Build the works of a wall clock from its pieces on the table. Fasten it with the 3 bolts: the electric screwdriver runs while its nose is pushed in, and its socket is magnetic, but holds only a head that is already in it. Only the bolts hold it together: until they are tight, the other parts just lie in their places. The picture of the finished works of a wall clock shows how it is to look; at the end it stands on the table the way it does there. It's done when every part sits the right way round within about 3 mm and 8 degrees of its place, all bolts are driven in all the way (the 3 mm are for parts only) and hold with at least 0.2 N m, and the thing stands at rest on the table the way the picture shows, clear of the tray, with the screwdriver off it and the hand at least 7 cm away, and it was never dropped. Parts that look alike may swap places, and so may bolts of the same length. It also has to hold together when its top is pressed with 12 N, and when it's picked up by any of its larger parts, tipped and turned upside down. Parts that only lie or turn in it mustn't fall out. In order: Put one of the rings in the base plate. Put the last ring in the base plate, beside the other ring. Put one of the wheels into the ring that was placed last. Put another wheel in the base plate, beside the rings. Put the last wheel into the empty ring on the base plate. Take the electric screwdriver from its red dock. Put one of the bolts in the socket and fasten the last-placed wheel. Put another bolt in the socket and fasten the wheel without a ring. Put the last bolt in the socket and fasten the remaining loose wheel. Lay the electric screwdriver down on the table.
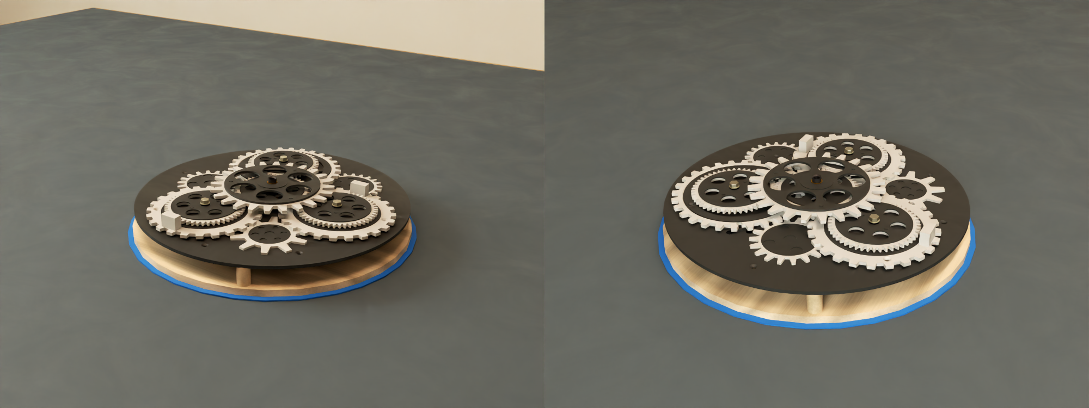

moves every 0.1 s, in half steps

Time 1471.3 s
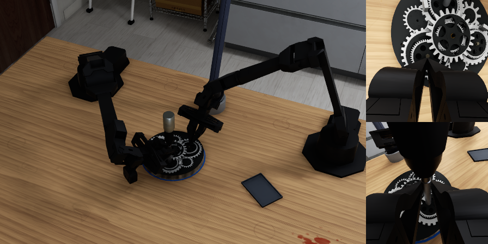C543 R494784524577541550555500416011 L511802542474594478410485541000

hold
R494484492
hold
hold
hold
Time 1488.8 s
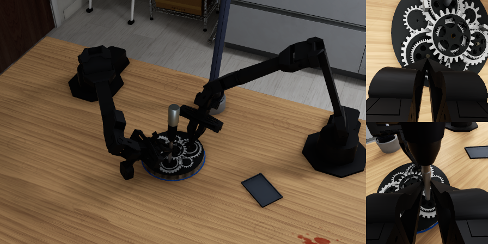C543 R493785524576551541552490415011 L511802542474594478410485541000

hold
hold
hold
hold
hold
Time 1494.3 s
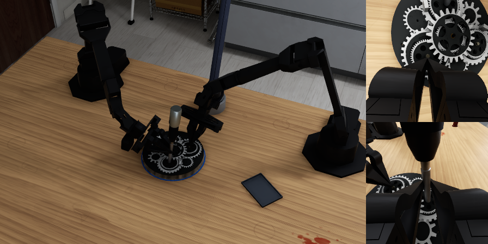C543 R492787522580548465467488406011 L511802542474594478410485541000

R511476501490428497500
R510476503490428497500
R508476504490428497500
R508476504490428497500
R508474507490428497500
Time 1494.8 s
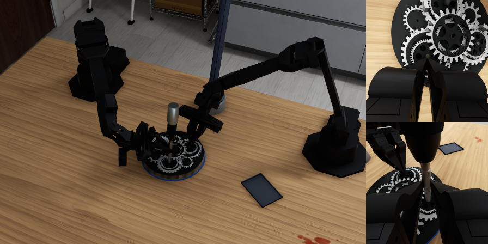C543 R492786523588548505514485402011 L511802542474594478410485541000

R508474507492430496500
R508474507492434496500
R505474506493446495500
R505476506493460495500
R507476505495474497500
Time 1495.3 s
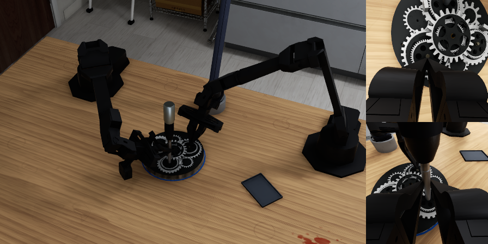C543 R492785524580548536548483414011 L511802542474594478410485541000

hold
hold
hold
hold
hold
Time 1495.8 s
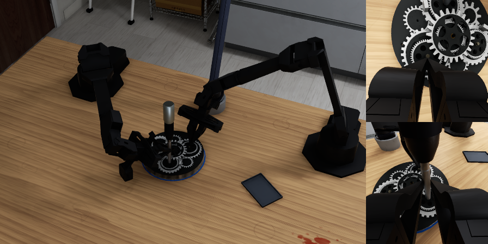C543 R492785524579549538552482416011 L511802542474594478410485541000

hold
hold
hold
hold
hold
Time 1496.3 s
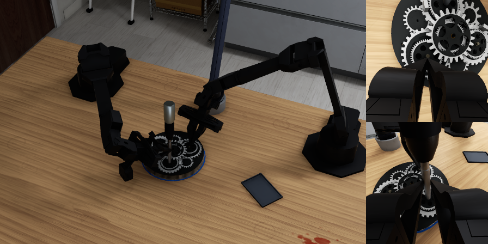C543 R492785524579549538552482416011 L511802542474594478410485541000

hold
hold
hold
hold
hold
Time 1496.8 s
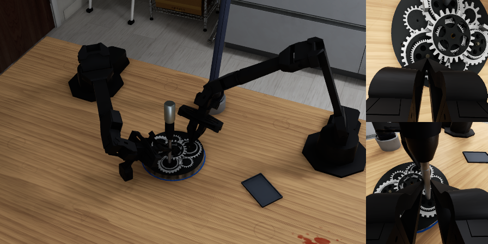C543 R492785524579548538552482416011 L511802542474594478410485541000

hold
hold
hold
hold
hold
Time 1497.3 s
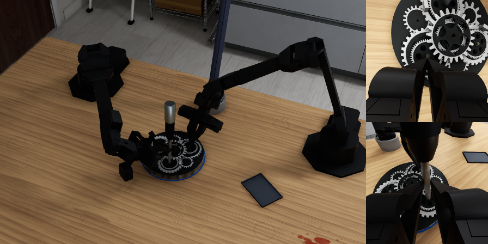C543 R492785524579548538552482416011 L511802542474594478410485541000

hold
hold
hold
hold
hold
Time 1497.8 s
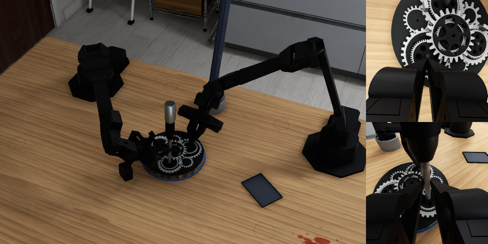C543 R492785524579548538552482416011 L511802542474594478410485541000

hold
hold
hold
hold
hold
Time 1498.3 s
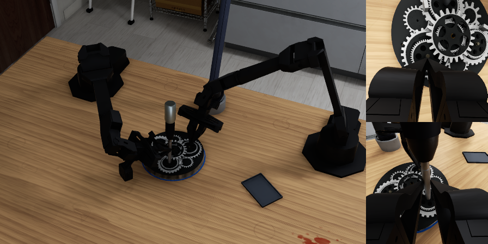C543 R492785524579548538552482416011 L511802542474594478410485541000

hold
hold
hold
hold
hold
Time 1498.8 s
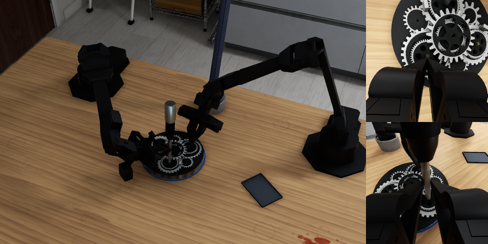C543 R492785524579548538552482416011 L511802542474594478410485541000

hold
hold
hold
hold
hold
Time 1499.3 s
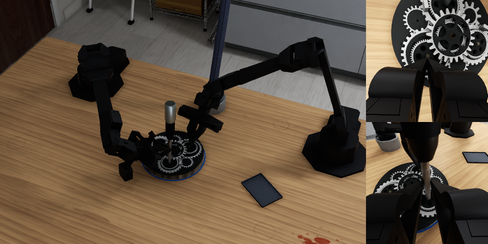C543 R491785524579548538552482416011 L511802542474594478410485541000

hold
hold
hold
hold
hold
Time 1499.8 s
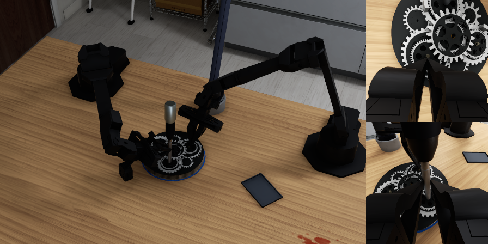C543 R491785524579548538552482416011 L511802542474594478410485541000

hold
hold
R512482506
R512480506
R512478506
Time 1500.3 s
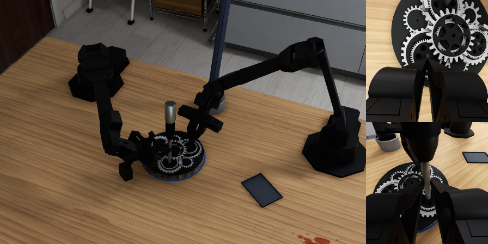C543 R491785524579548538552482416011 L511802542474594478410485541000

hold
R512476506
R512474506
hold
R513472507
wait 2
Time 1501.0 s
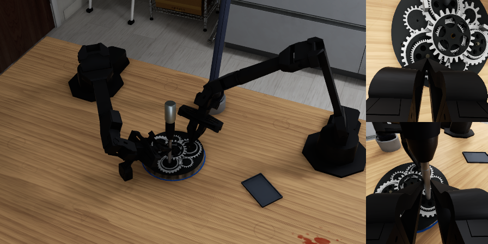C543 R491785524579548539552483416011 L511802542474594478410485541000

hold
hold
hold
hold
hold
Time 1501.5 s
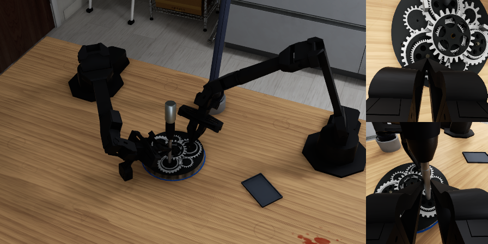C543 R491785524579548539551483416011 L511802542474594478410485541000

hold
hold
hold
hold
hold
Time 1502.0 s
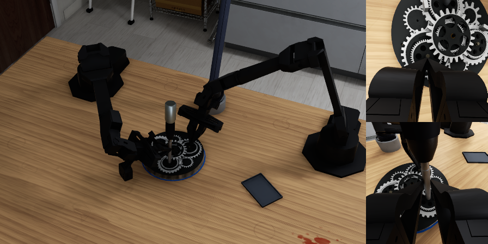C543 R492785524579548539551483416011 L511802542474594478410485541000

hold
hold
hold
hold
hold
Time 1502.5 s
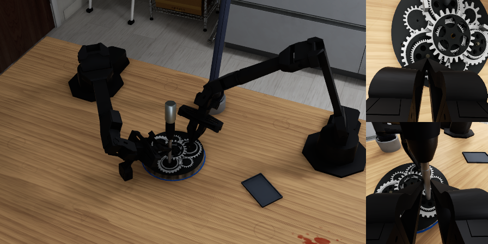C543 R492784524579548539551483416011 L511802542474594478410485541000

hold
hold
hold
hold
hold
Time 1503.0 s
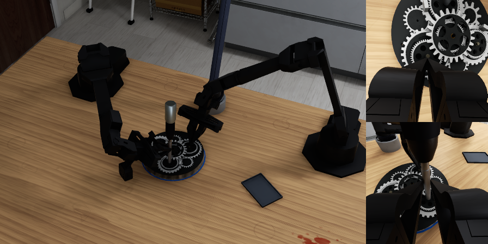C543 R492784524579548539551483416011 L511802542474594478410485541000

hold
hold
hold
hold
hold
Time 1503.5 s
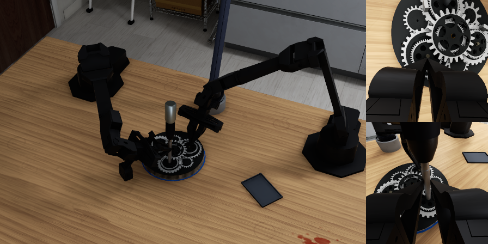C543 R492784524579548539551483416011 L511802542474594478410485541000

hold
hold
hold
hold
hold
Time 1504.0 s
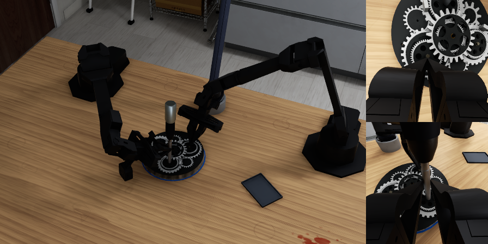C543 R492784524579548539551483416011 L511802542474594478410485541000

hold
hold
hold
hold
hold
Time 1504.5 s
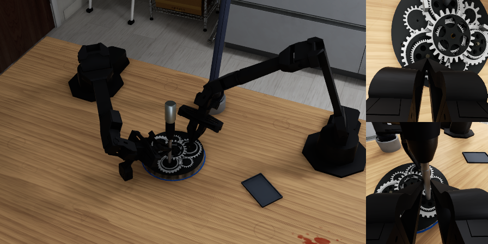C543 R492784524579548539551483416011 L511802542474594478410485541000

hold
hold
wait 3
R512474506
hold
hold
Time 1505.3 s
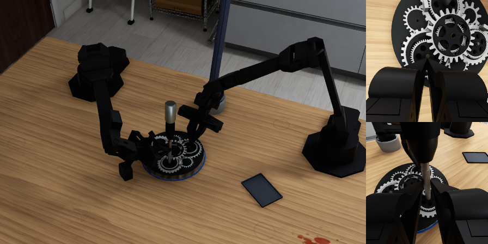C543 R492784524579548539551483416011 L511802542474594478410485541000

hold
hold
R512472506
R512466506
R512458506
R512446506
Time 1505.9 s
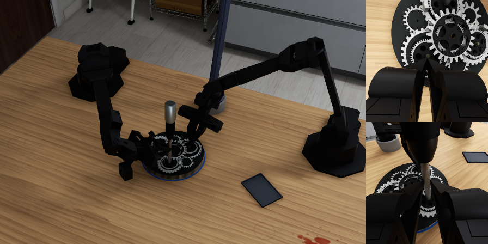C543 R491784524579548539551483416011 L511802542474594478410485541000

R514434504
R514422504
R517416505
R517414505
R515418506
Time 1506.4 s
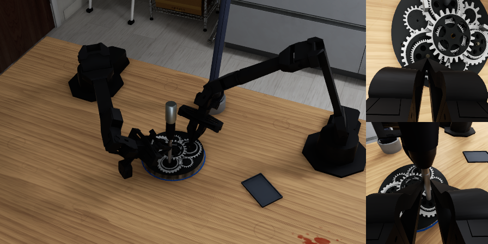C543 R492782524577549540552486416011 L511802542474594478410485541000

R514422504
hold
hold
hold
hold
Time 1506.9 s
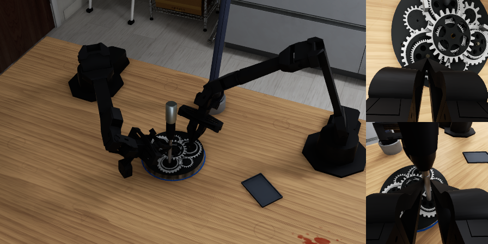C543 R492782524577549540552486416011 L511802542474594478410485541000

hold
hold
hold
hold
hold
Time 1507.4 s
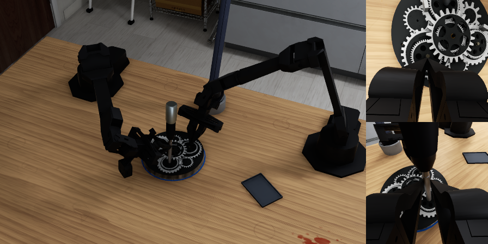C543 R492781524577549540552486416011 L511802542474594478410485541000

hold
hold
hold
hold
hold
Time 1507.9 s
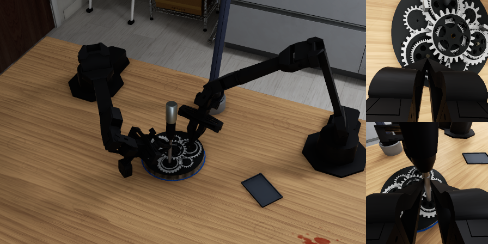C543 R492781524578549540552486416011 L511802542474594478410485541000

hold
hold
hold
hold
hold
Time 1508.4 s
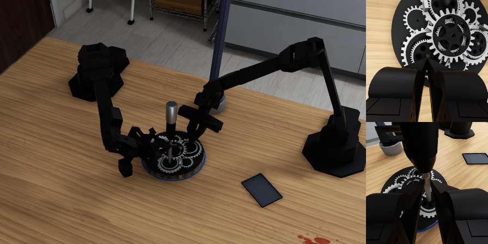C543 R492781524578548540552486416011 L511802542474594478410485541000

hold
hold
hold
hold
hold
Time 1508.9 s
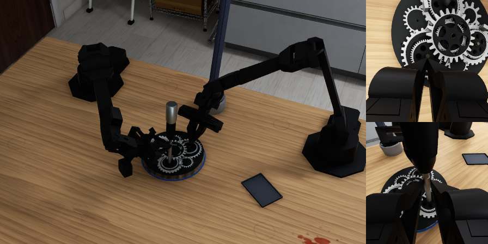C543 R492780524578548540552486416011 L511802542474594478410485541000

hold
hold
hold
hold
hold
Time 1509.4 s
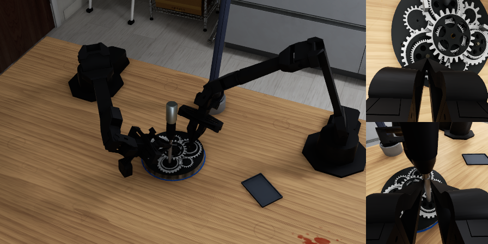C543 R492780524578548540552486416011 L511802542474594478410485541000

hold
hold
hold
hold
hold
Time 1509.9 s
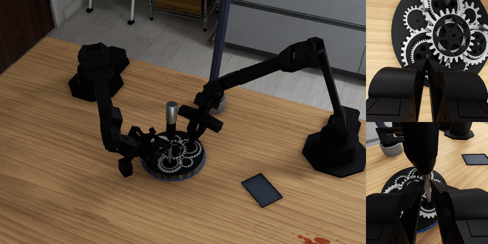C543 R492780524578548540552486416011 L511802542474594478410485541000

hold
hold
hold
hold
hold
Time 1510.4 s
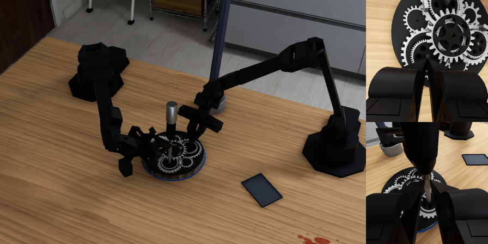C543 R492780524578548540552486416011 L511802542474594478410485541000

hold
hold
hold
hold
R512444503489500493519
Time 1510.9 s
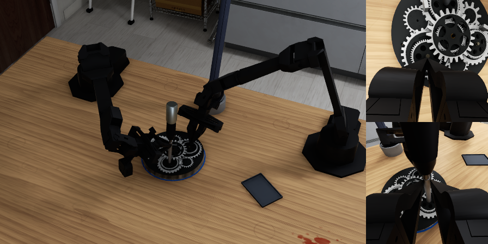C543 R492780524578548540552486416011 L511802542474594478410485541000

R510452500489500496500
R503464495490502500500
R499468493
hold
R498466494490506497500
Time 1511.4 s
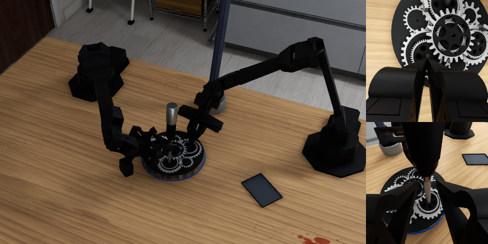C543 R492780525578549540552486416030 L511802542474594478410485541000

R498468497492510496500
R499470496492526493500
R505466493491542492500
R508464491487560490500
R508466491487570490500
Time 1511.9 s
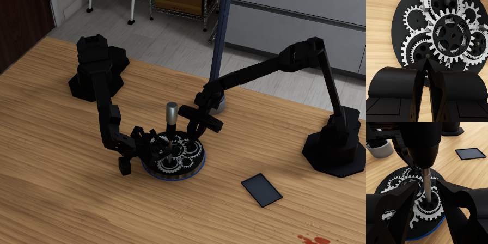C543 R493784524584547526536486408030 L511802542474594478410485541000

R505466491488576492500
R501464492491580492500
R498464491494580492500
R494462492495580491500
R489464493495580491500
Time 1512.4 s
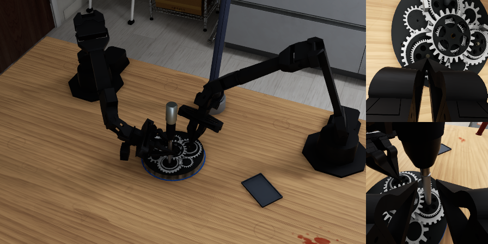C543 R493786522587545479484485402030 L511802542474594478410485541000

R489464496495578491500
R487466500497574493500
R488468504498566491500
R489470506499556493500
R491470505499544493470
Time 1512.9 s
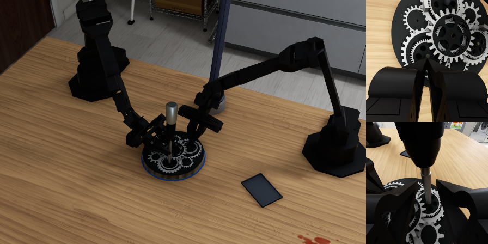C543 R491787522569543442441486420030 L511802542474594478410485541000

R494468502499530493500
hold
R500462500
hold
hold
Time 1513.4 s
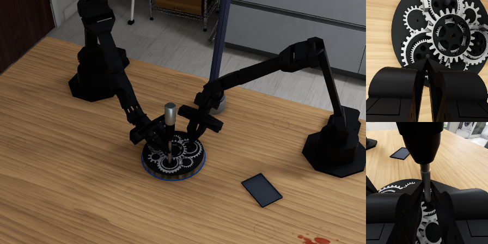C543 R490788522561544434431488428011 L511802542474594478410485541000

hold
R504460499
R506460495493498495500
R508468494493490495500
R509480493495482494500
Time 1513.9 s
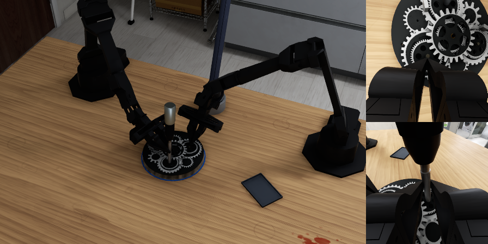C543 R490788522562544435432488428011 L511802542474594478410485541000

R511482491495468494500
R514480492493456495500
R515478493492444496500
R516478498490436497500
R514478502490430497500
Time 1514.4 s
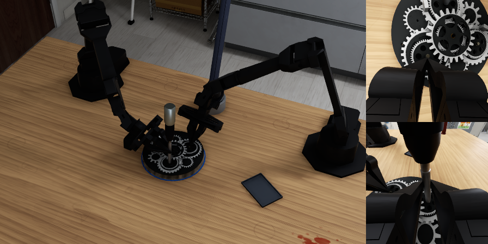C543 R491787522578542454454488412011 L511802542474594478410485541000

R512476503492428496500
R511476504493428498500
R509476505493428498500
R507474505493428498500
R505472506495430497500
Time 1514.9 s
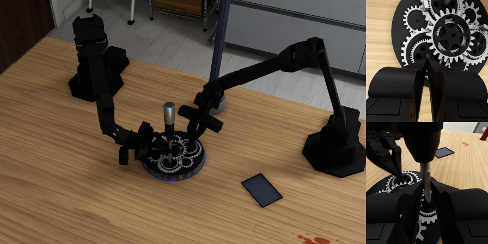C543 R492786523591540494500484401011 L511802542474594478410485541000

R503470507495430497500
R505470509495430497500
R502470509495438497500
R501470507496448498500
R501472504496464498500
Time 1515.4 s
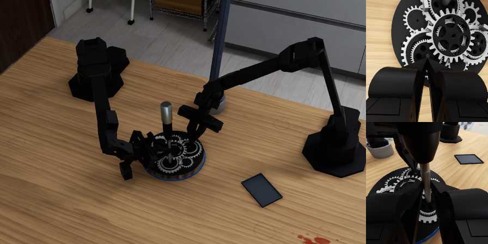C543 R492786524586540532542481411011 L511802542474594478410485541000

R501472502499480498500
hold
hold
hold
hold
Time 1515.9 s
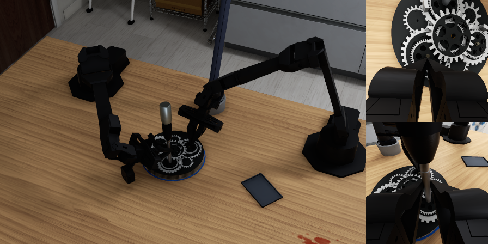C543 R492785525582541539550481415011 L511802542474594478410485541000

hold
hold
hold
hold
hold
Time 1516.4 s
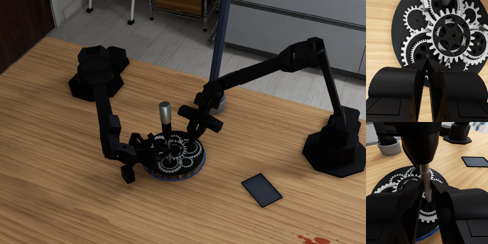C543 R492785525582541540550481416011 L511802542474594478410485541000

hold
hold
hold
hold
hold
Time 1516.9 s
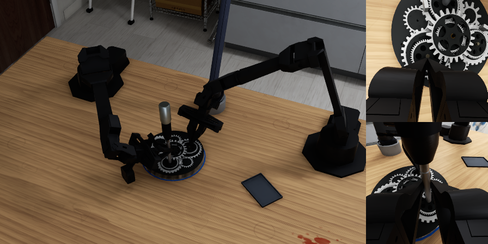C543 R492785525582541540550481416011 L511802542474594478410485541000

hold
hold
hold
hold
hold
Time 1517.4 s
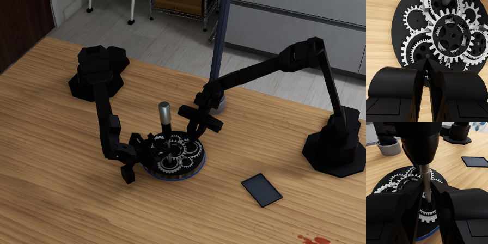C543 R492785525582541540550481416011 L511802542474594478410485541000

hold
hold
hold
hold
hold
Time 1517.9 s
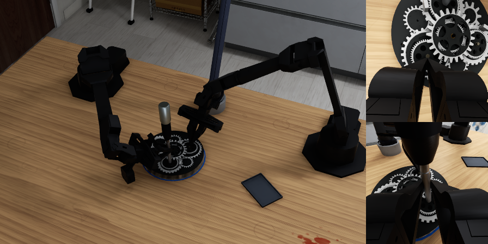C543 R492785525582541540550481416011 L511802542474594478410485541000

hold
hold
hold
hold
hold
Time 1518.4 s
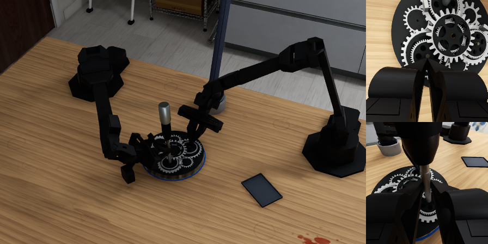C543 R492785525582541540550481416011 L511802542474594478410485541000

hold
hold
hold
hold
hold
